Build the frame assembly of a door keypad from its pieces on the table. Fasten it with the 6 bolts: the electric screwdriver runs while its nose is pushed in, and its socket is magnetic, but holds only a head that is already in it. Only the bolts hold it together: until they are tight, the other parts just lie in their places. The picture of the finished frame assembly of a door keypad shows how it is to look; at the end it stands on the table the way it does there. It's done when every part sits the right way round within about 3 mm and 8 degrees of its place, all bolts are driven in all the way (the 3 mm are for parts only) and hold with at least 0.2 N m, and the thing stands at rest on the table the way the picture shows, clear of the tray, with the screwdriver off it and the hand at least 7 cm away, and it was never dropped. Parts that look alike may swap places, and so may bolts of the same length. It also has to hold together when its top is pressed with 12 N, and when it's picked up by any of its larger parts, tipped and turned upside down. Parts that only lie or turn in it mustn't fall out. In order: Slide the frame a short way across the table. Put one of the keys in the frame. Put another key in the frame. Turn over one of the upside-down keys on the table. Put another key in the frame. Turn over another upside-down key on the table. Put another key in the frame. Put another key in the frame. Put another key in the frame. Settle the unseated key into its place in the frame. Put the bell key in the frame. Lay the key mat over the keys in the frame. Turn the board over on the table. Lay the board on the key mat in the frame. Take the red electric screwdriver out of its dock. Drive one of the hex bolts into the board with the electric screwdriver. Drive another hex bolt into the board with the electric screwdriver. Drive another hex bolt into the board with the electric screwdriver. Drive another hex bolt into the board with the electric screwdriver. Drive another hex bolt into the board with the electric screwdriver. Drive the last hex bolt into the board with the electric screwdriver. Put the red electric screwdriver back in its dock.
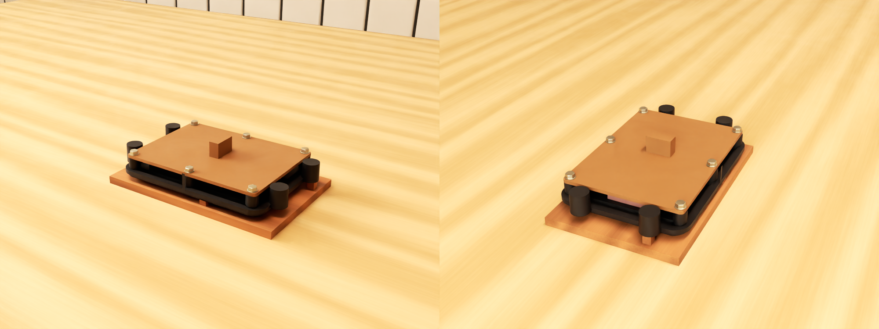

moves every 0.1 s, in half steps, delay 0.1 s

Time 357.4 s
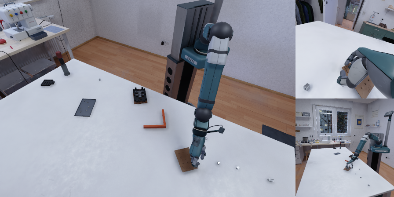C545 R568684328531590471431500428012t518528606i517566608m507544574e582569420

hold
hold
hold
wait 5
R504500498 B500500505
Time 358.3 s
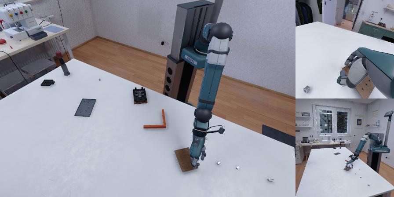C545 R568684327531590469430500428012t518528606i517566608m507544574e582570420

R518500497500498500500 B500500517
R544500495500494500500 B500500533
R566498494500490500500 B500500547
R575500496500488500500 B500500557
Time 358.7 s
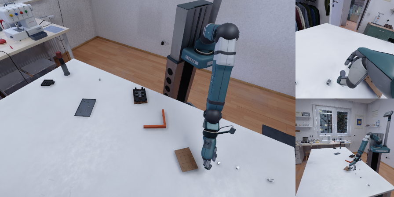C545 R587684326535590473438500422012t517528606i517566608m507544574e589570419

R568500500500488500500 B500500565
R556500506500490500500 B500500570
R542498507500494500500 B500500572
R525500504500496500500 B500500570
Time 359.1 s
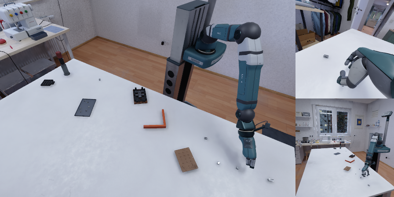C545 R637684331541590484462500408012t517528606i517566608m507544574e613569420

R506500501500500500500 B500500564
R484500496500504500500 B500500554
R464500487500506500500 B500500541
R448500478500510500500 B500500528
